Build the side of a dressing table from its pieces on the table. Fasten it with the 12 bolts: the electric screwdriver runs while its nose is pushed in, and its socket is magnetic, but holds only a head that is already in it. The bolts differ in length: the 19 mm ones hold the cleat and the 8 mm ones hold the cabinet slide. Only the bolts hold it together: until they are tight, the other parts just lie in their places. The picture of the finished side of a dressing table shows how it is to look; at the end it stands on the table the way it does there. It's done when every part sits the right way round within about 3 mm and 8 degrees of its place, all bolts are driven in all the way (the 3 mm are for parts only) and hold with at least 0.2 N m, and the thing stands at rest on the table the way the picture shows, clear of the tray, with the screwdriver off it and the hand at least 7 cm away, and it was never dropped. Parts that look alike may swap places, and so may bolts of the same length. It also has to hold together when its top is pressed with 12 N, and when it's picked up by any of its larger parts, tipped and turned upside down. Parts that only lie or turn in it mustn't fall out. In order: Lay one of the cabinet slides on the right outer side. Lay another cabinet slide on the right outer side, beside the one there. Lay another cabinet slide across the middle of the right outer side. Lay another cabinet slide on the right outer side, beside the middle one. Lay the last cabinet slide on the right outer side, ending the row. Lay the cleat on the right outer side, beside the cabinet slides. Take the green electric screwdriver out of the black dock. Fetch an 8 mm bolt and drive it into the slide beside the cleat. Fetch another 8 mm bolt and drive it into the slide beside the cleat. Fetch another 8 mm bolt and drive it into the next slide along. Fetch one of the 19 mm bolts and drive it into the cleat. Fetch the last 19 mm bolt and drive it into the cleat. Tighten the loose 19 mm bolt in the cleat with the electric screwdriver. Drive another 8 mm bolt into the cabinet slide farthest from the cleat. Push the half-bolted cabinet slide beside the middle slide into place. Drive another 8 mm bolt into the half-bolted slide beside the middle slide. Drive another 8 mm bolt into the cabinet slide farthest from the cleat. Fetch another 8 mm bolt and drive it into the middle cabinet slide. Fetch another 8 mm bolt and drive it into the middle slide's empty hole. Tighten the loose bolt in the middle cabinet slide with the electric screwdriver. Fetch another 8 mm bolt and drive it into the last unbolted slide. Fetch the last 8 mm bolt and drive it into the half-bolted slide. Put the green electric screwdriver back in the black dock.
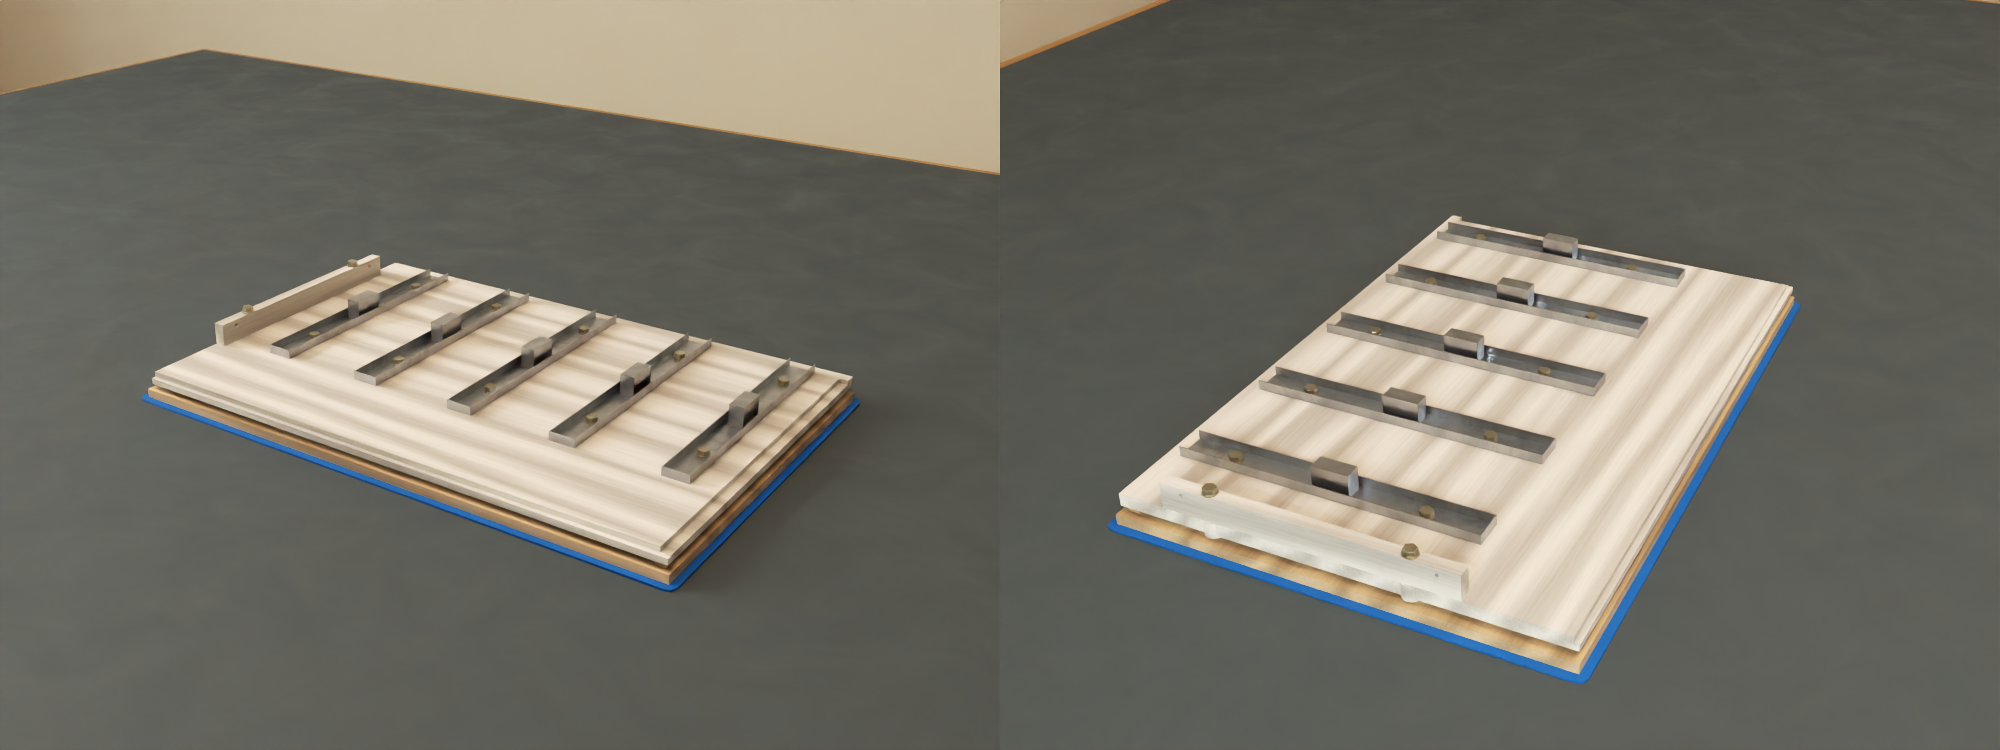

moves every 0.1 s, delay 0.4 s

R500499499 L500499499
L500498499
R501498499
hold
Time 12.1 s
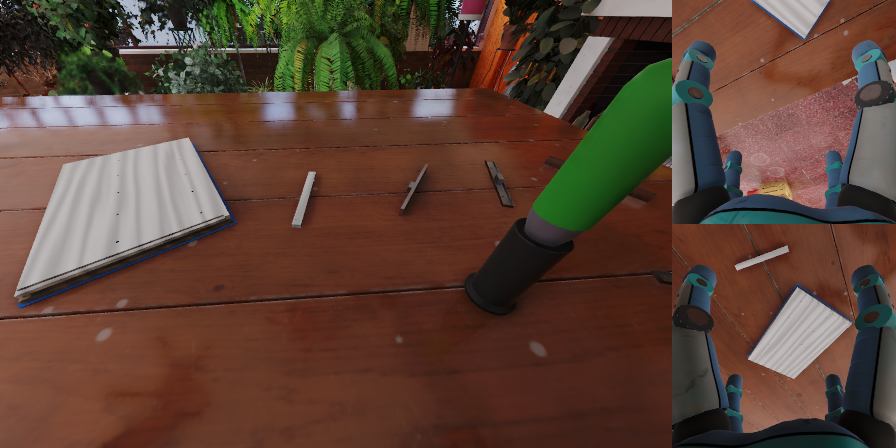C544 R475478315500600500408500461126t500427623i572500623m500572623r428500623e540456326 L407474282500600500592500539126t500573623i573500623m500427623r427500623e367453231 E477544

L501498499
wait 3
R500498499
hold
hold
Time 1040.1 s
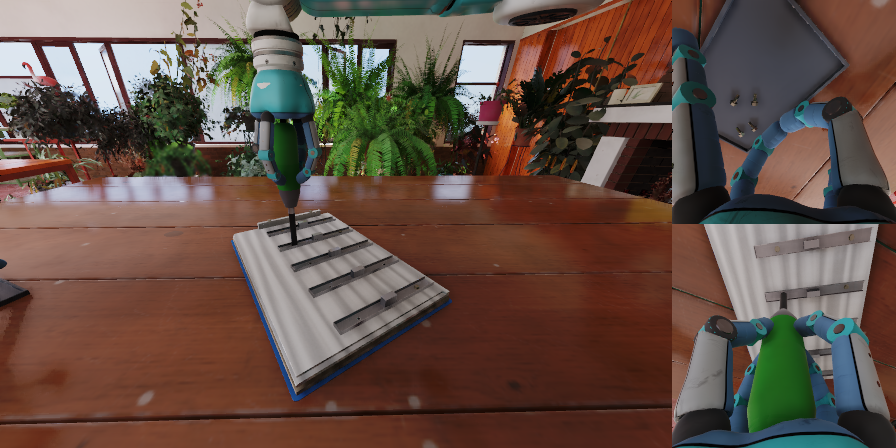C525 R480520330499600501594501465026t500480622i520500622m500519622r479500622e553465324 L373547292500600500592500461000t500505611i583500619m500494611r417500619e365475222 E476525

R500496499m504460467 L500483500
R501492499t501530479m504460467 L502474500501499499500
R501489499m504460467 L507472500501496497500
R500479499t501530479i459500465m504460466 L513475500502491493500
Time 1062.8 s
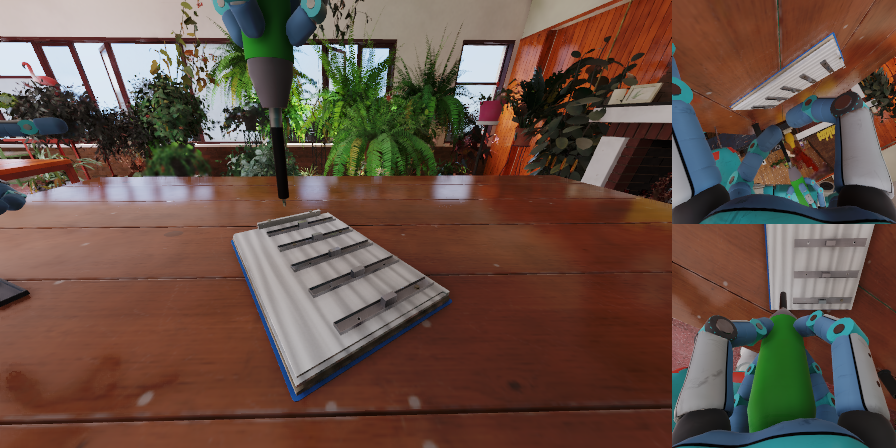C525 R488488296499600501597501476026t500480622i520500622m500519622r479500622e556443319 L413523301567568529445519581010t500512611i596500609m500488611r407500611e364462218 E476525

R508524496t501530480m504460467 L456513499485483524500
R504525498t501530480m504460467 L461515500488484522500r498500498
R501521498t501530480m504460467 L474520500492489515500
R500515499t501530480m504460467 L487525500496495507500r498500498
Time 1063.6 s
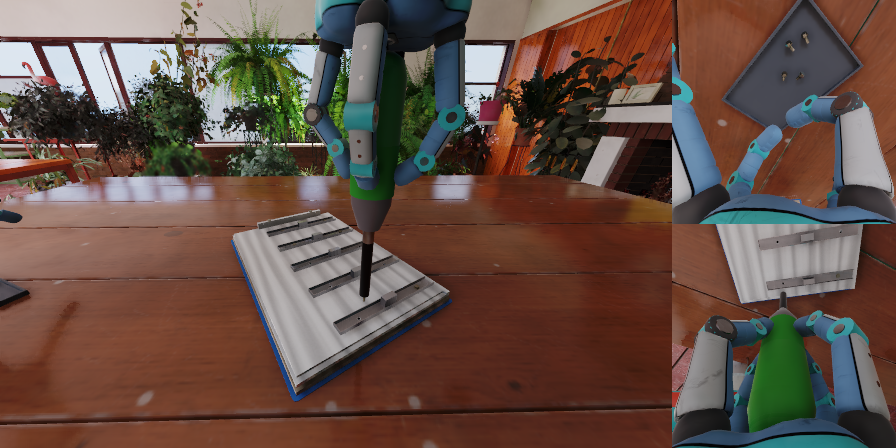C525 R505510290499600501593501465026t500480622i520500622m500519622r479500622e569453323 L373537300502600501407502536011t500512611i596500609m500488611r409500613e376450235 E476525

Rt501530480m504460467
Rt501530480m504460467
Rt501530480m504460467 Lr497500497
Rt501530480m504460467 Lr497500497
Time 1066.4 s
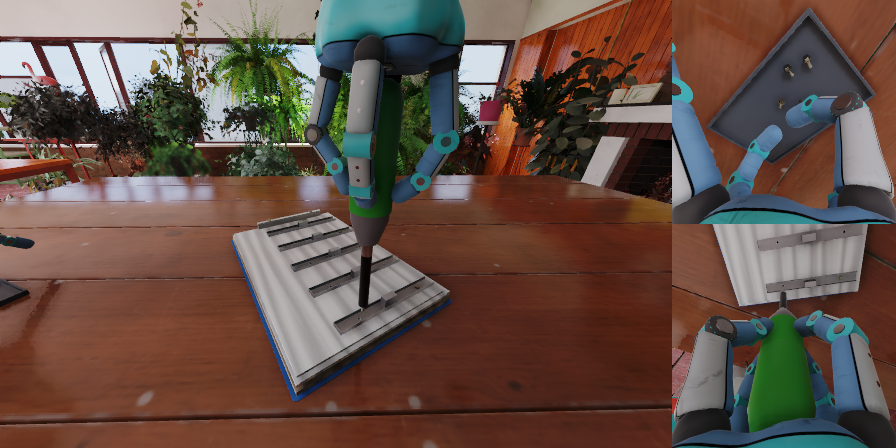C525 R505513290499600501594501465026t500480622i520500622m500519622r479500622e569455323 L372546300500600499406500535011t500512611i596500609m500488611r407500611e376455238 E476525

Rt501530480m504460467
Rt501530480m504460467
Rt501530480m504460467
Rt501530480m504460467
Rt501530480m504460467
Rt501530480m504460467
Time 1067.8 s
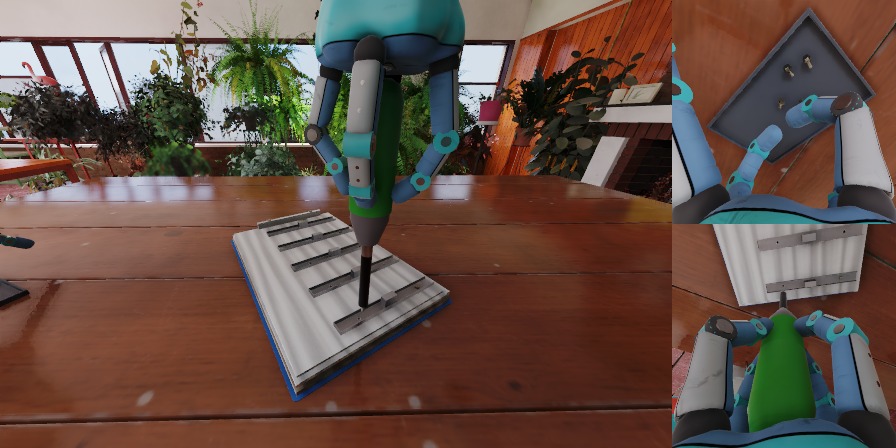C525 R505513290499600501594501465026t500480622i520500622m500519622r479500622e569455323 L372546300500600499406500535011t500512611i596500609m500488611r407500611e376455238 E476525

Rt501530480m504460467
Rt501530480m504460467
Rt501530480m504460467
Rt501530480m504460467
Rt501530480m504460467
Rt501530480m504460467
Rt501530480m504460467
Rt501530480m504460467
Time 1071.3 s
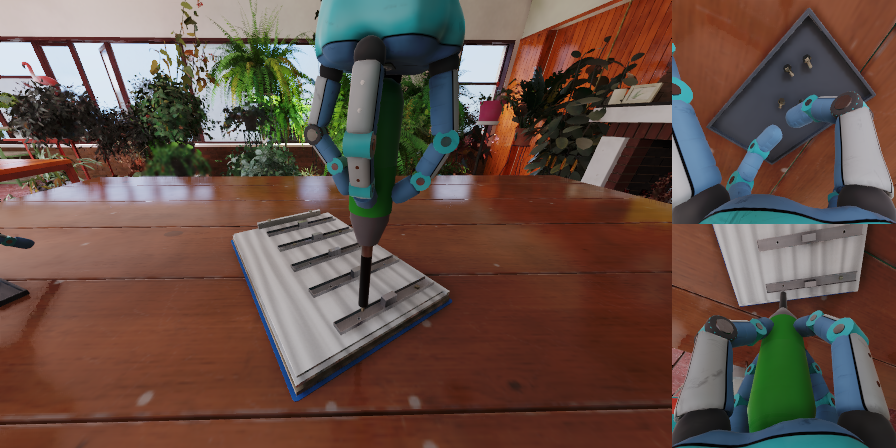C525 R505513290499600501594501465026t500480622i520500622m500519622r479500622e569455323 L372546300500600499406500535011t500512611i596500609m500488611r407500611e376455238 E476525

Rt501530480m504460467
R500501501t501530480m504460467 L500502498
R498505503t501530480m504460467 L499508497
R498507503t501530480m504460467 L499512497
R499505501t501530480m504460467 L499512498501500500500
R500502500t501530480m504460467 L500510498
R501500499t501530480m504460467 L500508498
Rt501530480m504460467 L500505499
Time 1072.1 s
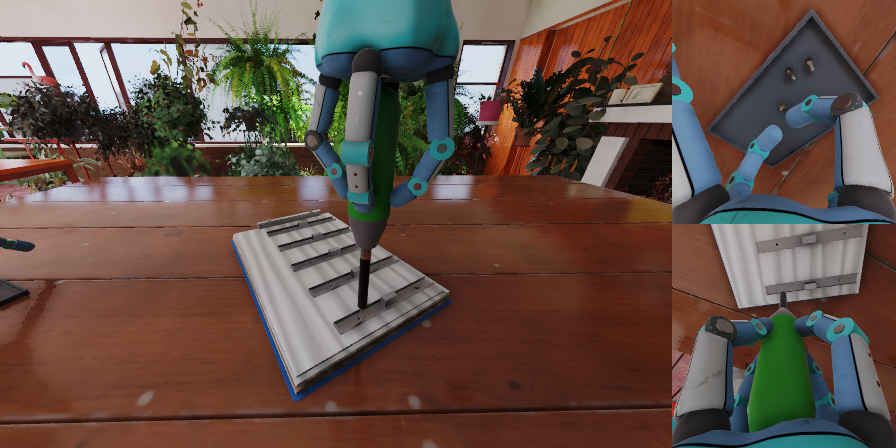C525 R504514291499600501594501465026t500480622i520500622m500519622r479500622e569456323 L371548299500600499406500535011t500512611i596500609m500488611r407500611e376456238 E476525

Rt501530480m504460467
Rt501530480m504460467
Rt501530480m504460467
Rt501530480m504460467
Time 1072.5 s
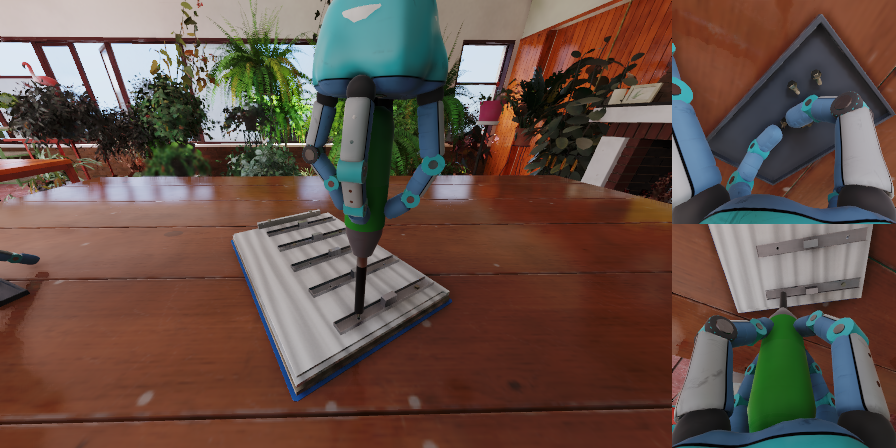C525 R504516291499600501594501465026t500480622i520500622m500519622r479500622e569457324 L371554299500600500406500535011t500512611i596500609m500488611r407500611e376459238 E476525

Rt501530480m504460467
Rt501530480m504460467
Rt501530480m504460467
Rt501530480m504460467
Rt501530480m504460467
Rt501530480m504460467
R500499499t501530480m504460467e499497500
R500501499t501530480m504460467 Lt500501501
R500502498500500500500t501530480m504460467
Rt501530480m504460467
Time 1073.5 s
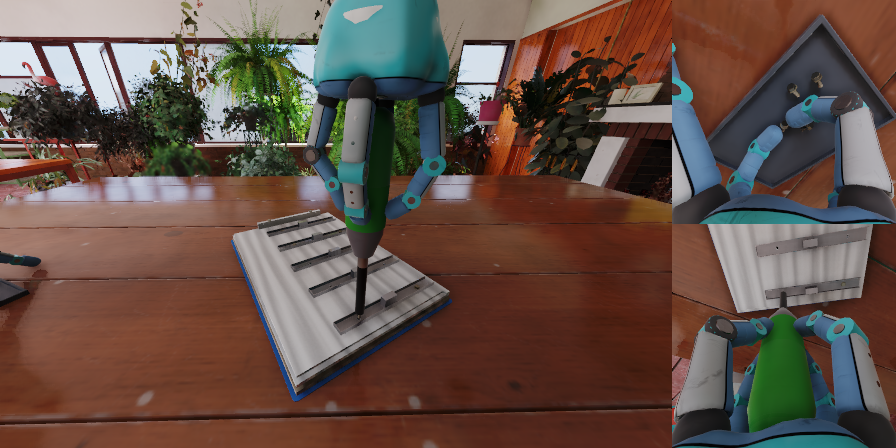C525 R504516291499600501594501465026t500480622i520500622m500519622r479500622e569457323 L371554299500600500406500535010t500512611i596500609m500488611r407500611e376459239 E476525

Rt501530479m504460467
Rt501530480m504460467
Rt501530480m504460467
Rt501530480m504460467
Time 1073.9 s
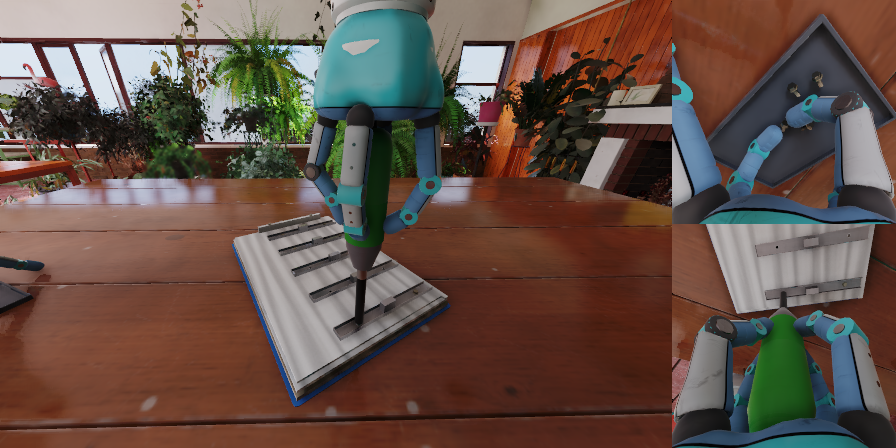C525 R504519293499600501594501466026t500480622i520500622m500519622r479500622e568459327 L371555299500600500406500534011t500512611i596500609m500488611r407500611e377460240 E476525

Rt501530480m504460467
Rt501530480m504460467
Rt501530480m504460467
Rt501530480m504460467
Rt501530480m504460467
Rt501530480m504460467
Rt501530480m504460467
R500498500t501530480m504460467
Rt501530480m504460467
Rt501530480m504460467
Rt501530480m504460467 Lm500499500
Rt501530480m504460467
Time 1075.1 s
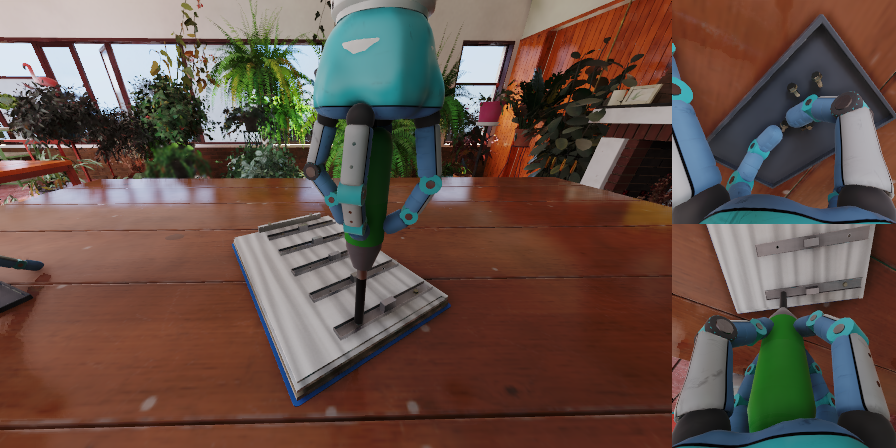C525 R504519293499600501594501466026t500480622i520500622m500519622r479500622e568458327 L371555299500600500406500534011t500512611i596500609m500488611r407500611e377460240 E476525

Rt501530480m504460467
Rt501530480m504460467
Rt501530480m504460467 Lm500501500
Rt501530480m504460467
Rt501530480m504460467
Rt501530480m504460467
Rt501530480m504460467
R500500499t501530480m504460467
R500502499t501530480m504460467
R500502499t501530480i460500466m504460467
R501503499t501530480m504460467
Rt501530480m504460467
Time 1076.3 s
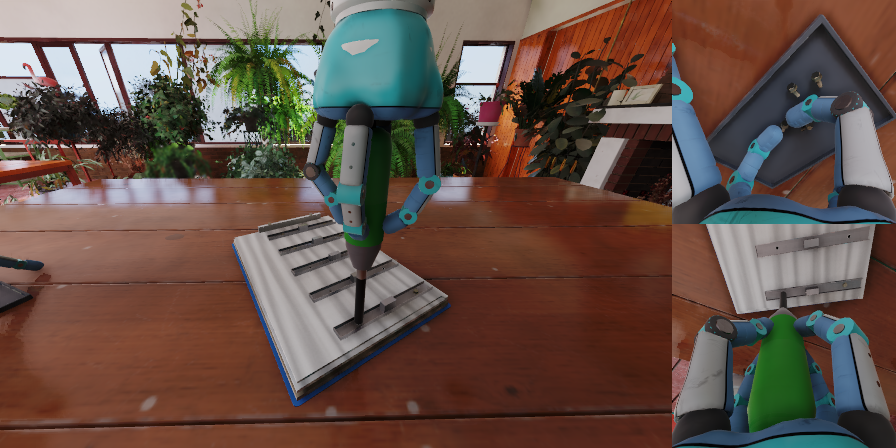C525 R504519293499600501594501466026t500480622i520500622m500519622r479500622e568458327 L371555299500600500406500534010t500512611i596500609m500488611r407500611e377460240 E476525

Rt501530479m504460467
Rt501530479i459500465m504460467 Lm500499500
Rm504460467
Rt501530480i460500466m504460467e500510501
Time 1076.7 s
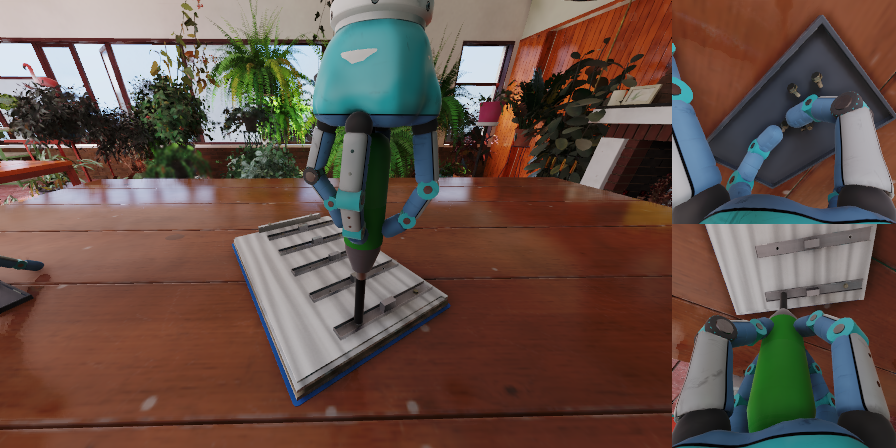C525 R504520293499600501594501466026t500480622i520500622m500519622r479500622e568459327 L371555299500600500406500534010t500512611i596500609m500489611r407500611e377460240 E476525

R500502500t501530480m504460467 L501499499
Rt501530480m504460467 L504498498t500501500
R501500499t501530480i459500465m504460467 L506497497m500500501
Rt501530480m504460467 L508497496
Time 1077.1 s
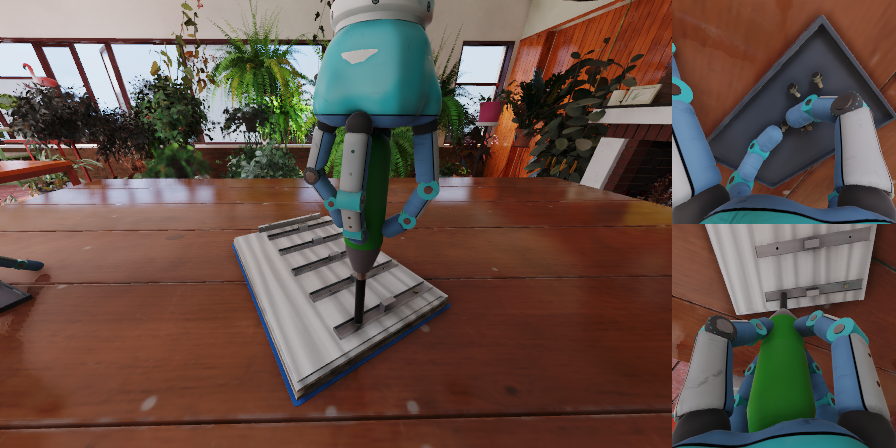C525 R504520293499600501594501466026t500480622i520500622m500519622r479500622e568459327 L371555299500600500406500534011t500512611i596500609m500488611r407500611e377460240 E476525

Rt501530480i460500466m504460467 L509497497
Rt501530480m504460467 L509498497t500499500
Rt501530479m504460467 L509498496t500501500m500498500
R500502499t501530480i459500465m504460467 L508497497
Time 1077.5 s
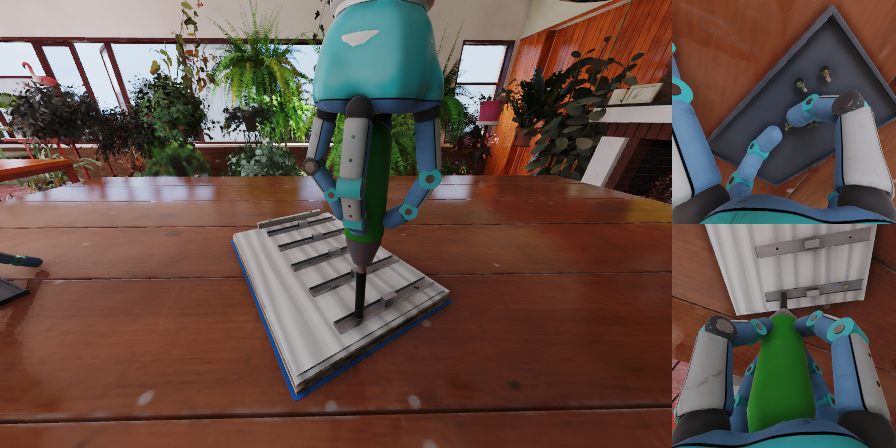C525 R504519291499600501594501465026t500480622i520500622m500519622r479500622e568460324 L373554298500600500406500535012t500513611i596500609m500488611r407500611e376459238 E476525

Rt501530480m504460467 L507494498
Rt501530480i460500466m504460467 L504488500
Rt501530480m504460467 L501484501
R501501499t501530480m504460467 L502483503
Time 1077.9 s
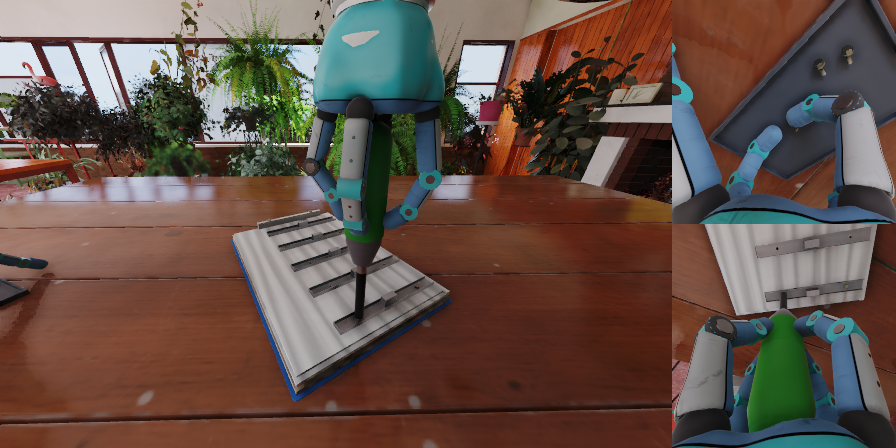C525 R504519291499600501594501465026t500480622i520500622m500519622r479500622e569460324 L377554297500600500406500535013t500513611i596500609m500487611r407500611e376457238 E476525

Rt501530479m504460467 L503485503
Rt501530479m504460467
Rt501530480i459500465m504460467 L501496500
Rt501530480m504460467
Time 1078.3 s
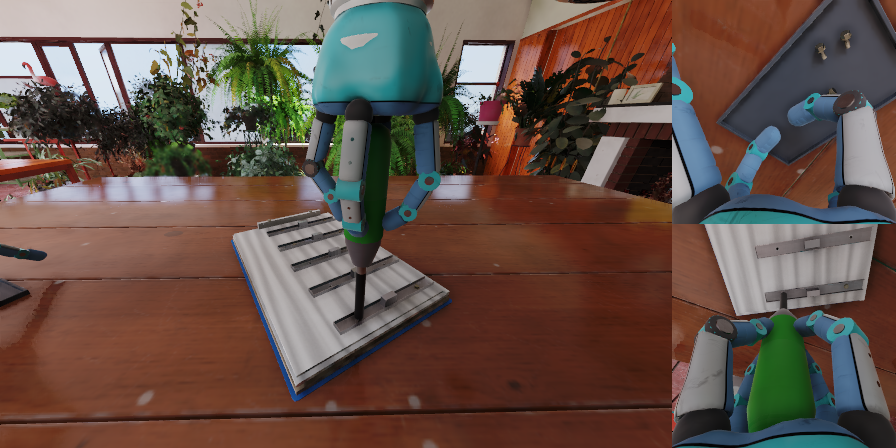C525 R504519291499600501594501465026t500480622i520500622m500519622r479500622e568460324 L378549297500600500406500535015t500514611i596500609m500486611r407500611e376454237 E476525

Rt501530480i460500466m504460467
R501502499t501530480m504460467
Rt501530479m504460467
Rt501530480i459500465m504460467
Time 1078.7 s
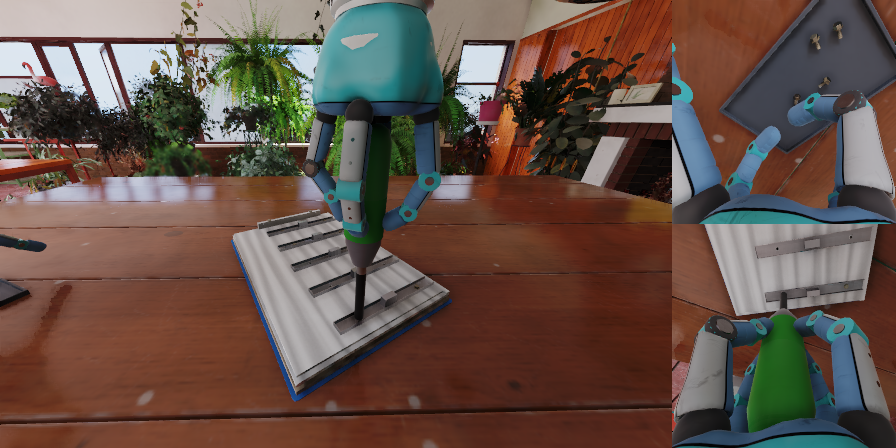C525 R504519291499600501594501465026t500480622i520500622m500519622r479500622e568460324 L379546298500600500406500535015t500514611i596500609m500486612r407500611e377452237 E476525

Rt501530480m504460467
Rt501530480i460500466m504460467
Rt501530480m504460467
Rt501530480m504460467
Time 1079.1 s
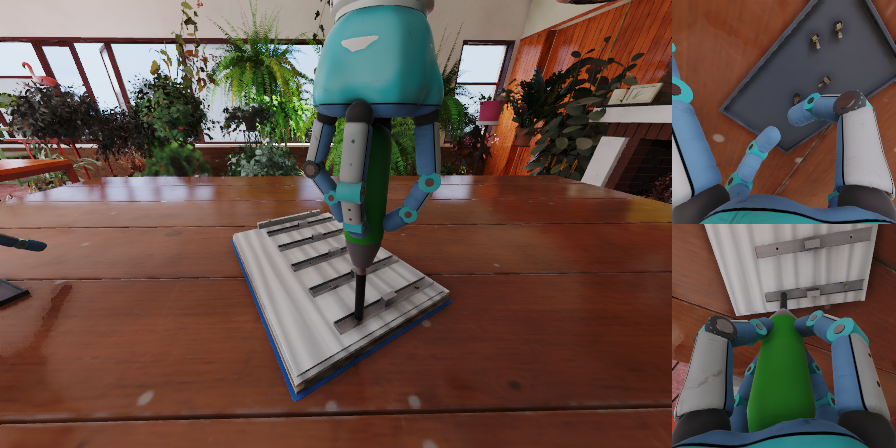C525 R504519291499600501594501465026t500480622i520500622m500519622r479500622e568461324 L379546298500600500406500535015t500514611i596500609m500486612r407500611e377452237 E476525

Rt501530480i459500465m504460467
Rt501530480m504460467
R501502499t501530480i460500466m504460467
Rt501530480m504460467
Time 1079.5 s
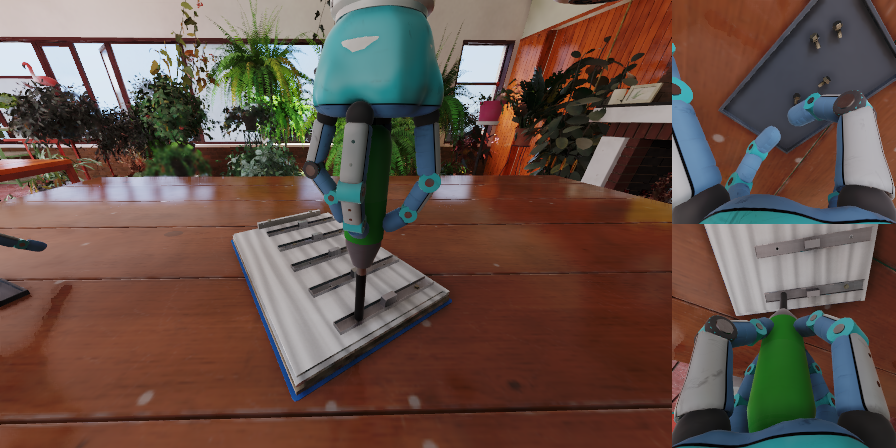C525 R504519291499600501594501465026t500480622i520500622m500519622r479500622e568461324 L379546298500600500406500535015t500514611i596500609m500486612r407500611e377452237 E476525

Rt501530480m504460467
Rt501530480i460500467m504460467
Rt501530480i460500466m504460467
Rt501530480m504460467
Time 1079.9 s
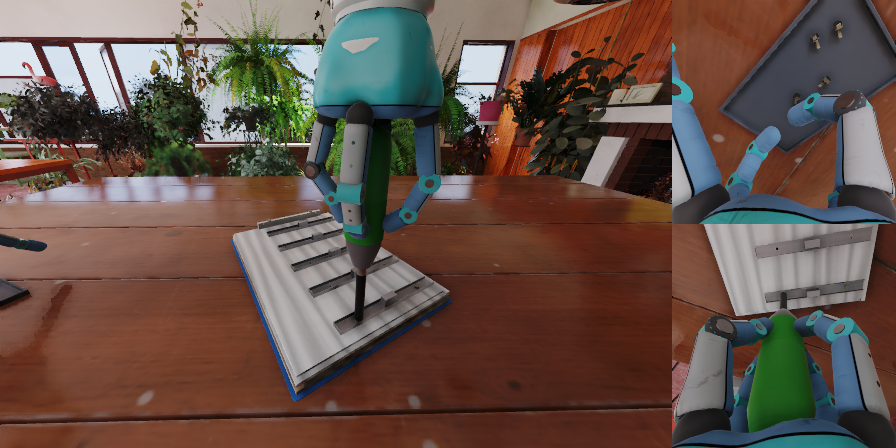C525 R504520291499600501594501465026t500480622i520500622m500519622r479500622e568461324 L379546298500600500406500535015t500514611i596500609m500486612r407500611e377452237 E476525

Rt501530480m504460467
Rt501530480m504460467
Rt501530480m504460467
Rt501530480m504460467
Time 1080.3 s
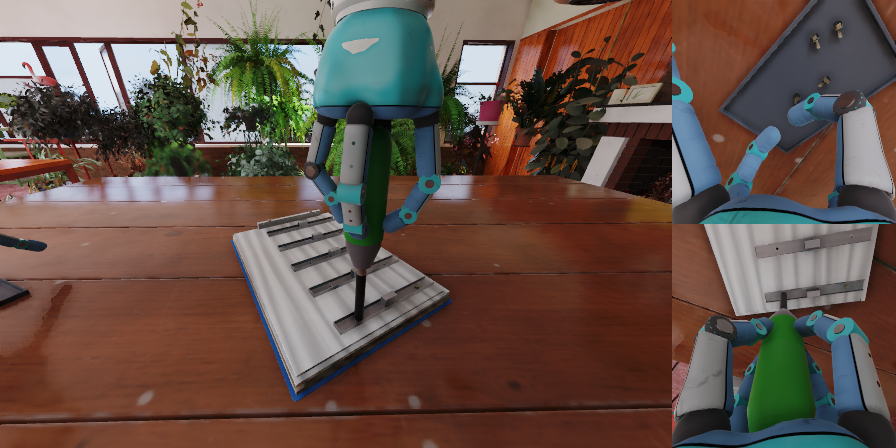C525 R504520291499600501594501465026t500480622i520500622m500519622r479500622e568461324 L379546298500600500406500535015t500514611i596500609m500486612r407500611e377452237 E476525

Rt501530480m504460467
Rt501530480m504460467
Rt501530480m504460467
Rt501530480m504460467
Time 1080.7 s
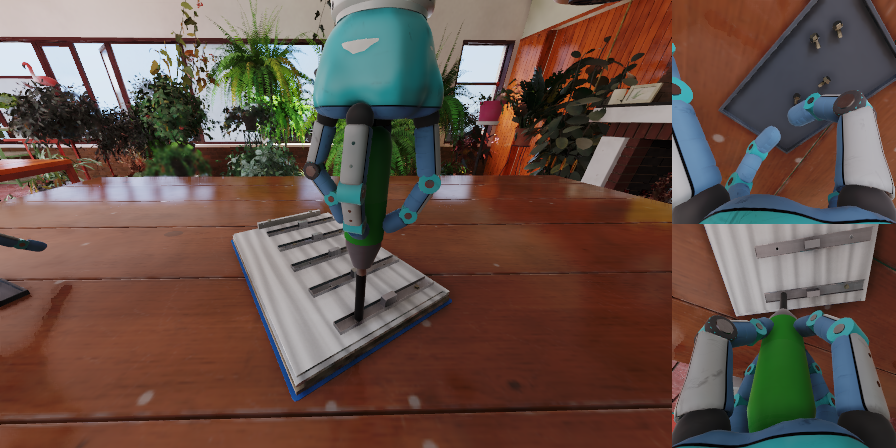C525 R504520291499600501594501465026t500480622i520500622m500519622r479500622e568461324 L379546298500600500406500535015t500514611i596500609m500486612r407500611e377452237 E476525

Rt501530480m504460467
Rt501530480m504460467
Rt501530480m504460467
Rt501530480m504460467
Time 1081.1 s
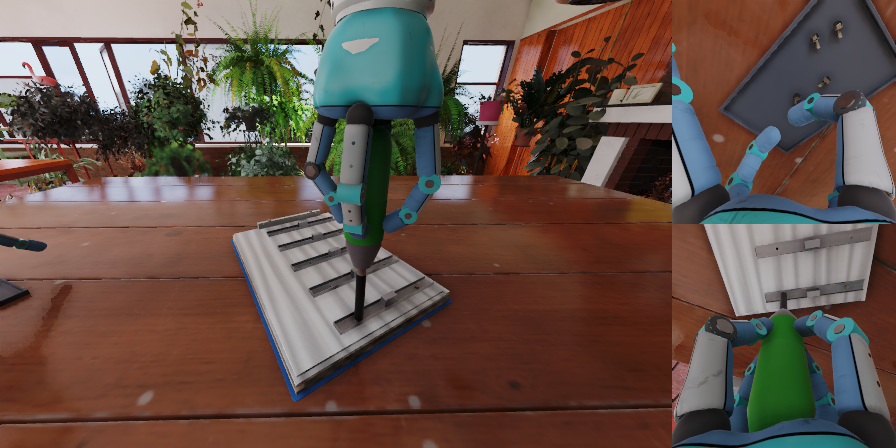C525 R504520291499600501594501465026t500480622i520500622m500519622r479500622e568461324 L379546298500600500406500535015t500514611i596500609m500486612r407500611e377452237 E476525

Rt501530480m504460467
Rt501530480m504460467
Rt501530480m504460467
Rt501530480m504460467
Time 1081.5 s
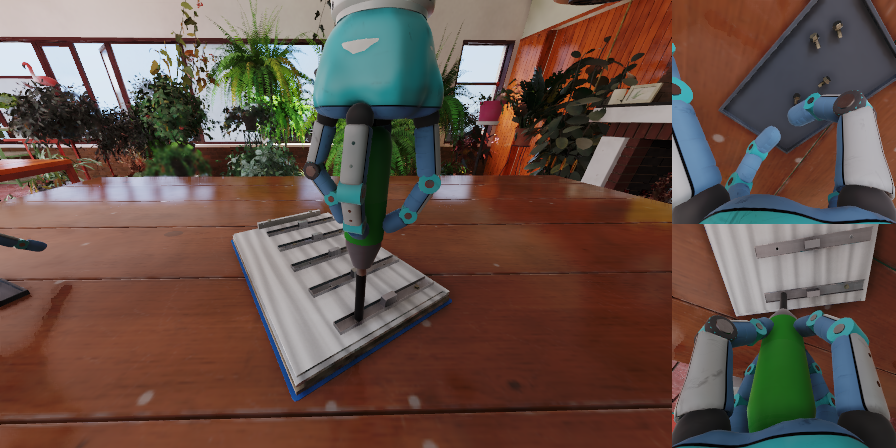C525 R504520291499600501594501465026t500480622i520500622m500519622r479500622e568461324 L379546298500600500406500535015t500514611i596500609m500486612r407500611e377452237 E476525

Rt501530480m504460467
Rt501530480m504460467
Rt501530480m504460467
Rt501530480m504460467
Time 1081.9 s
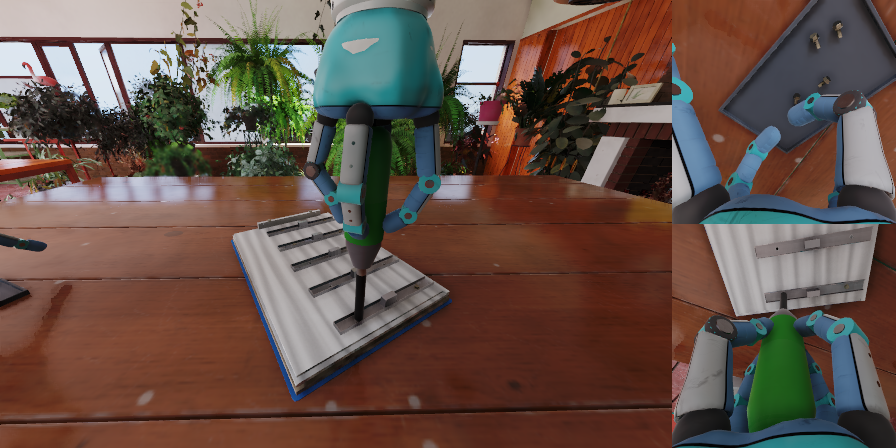C525 R504520291499600501594501465026t500480622i520500622m500519622r479500622e568461324 L379546298500600500406500535015t500514611i596500609m500486612r407500611e377452237 E476525

Rt501530480m504460467
Rt501530480m504460467
Rt501530480m504460467
Rt501530480m504460467
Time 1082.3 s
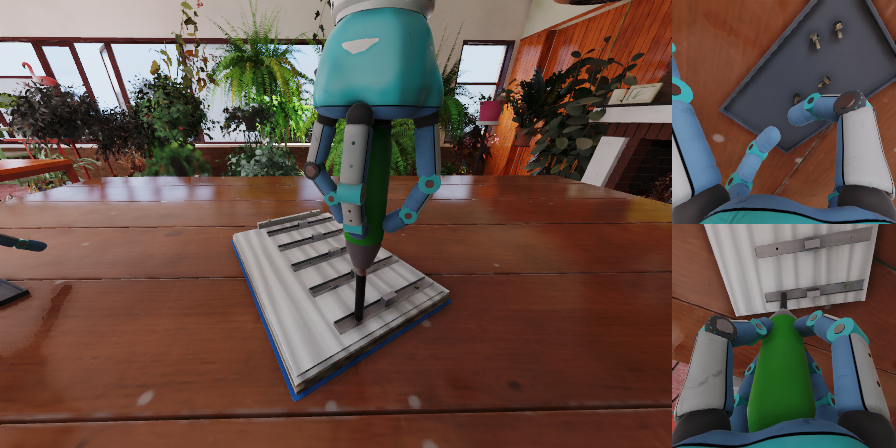C525 R504520291499600501594501465026t500480622i520500622m500519622r479500622e568461324 L379546298500600500406500535015t500514611i596500609m500486612r407500611e377452237 E476525

Rt501530480m504460467
Rt501530480m504460467
Rt501530480m504460467
Rt501530480m504460467
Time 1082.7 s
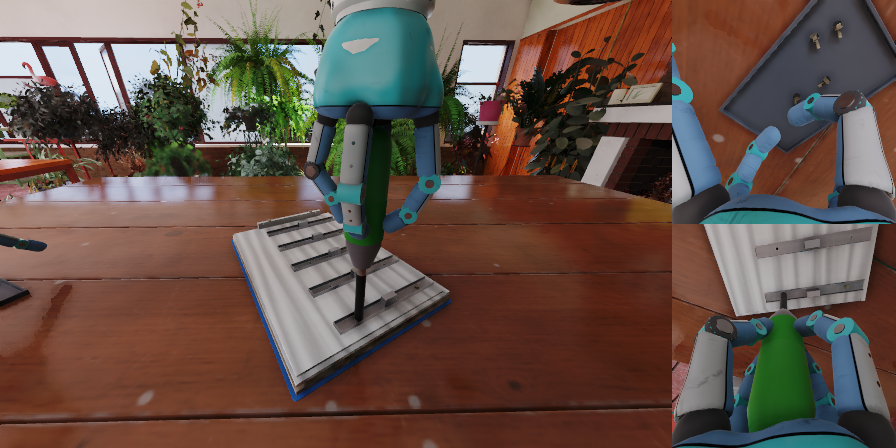C525 R504520291499600501594501465026t500480622i520500622m500519622r479500622e568461324 L379546298500600500406500535015t500514611i596500609m500486612r407500611e377452237 E476525

Rt501530480m504460467
Rt501530480m504460467
Rt501530480m504460467
Rt501530480m504460467
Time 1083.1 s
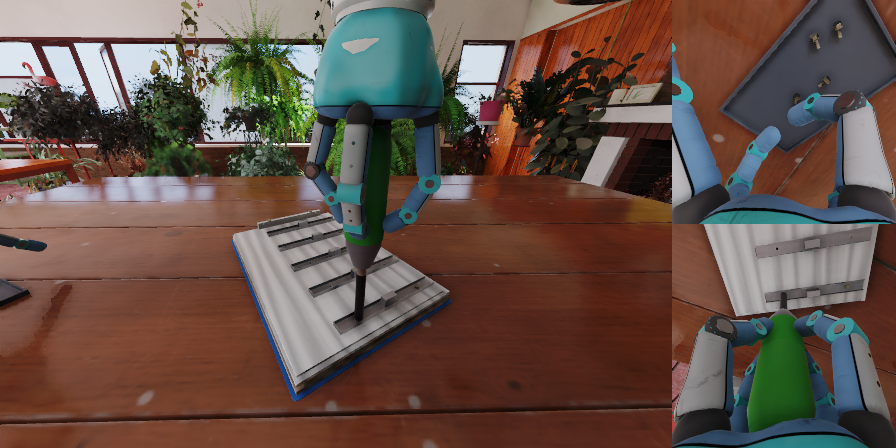C525 R504520291499600501594501465026t500480622i520500622m500519622r479500622e568461324 L379546298500600500406500535015t500514611i596500609m500486612r407500611e377452237 E476525

Rt501530480m504460467
Rt501530480m504460467
Rt501530480m504460467
Rt501530479m504460467
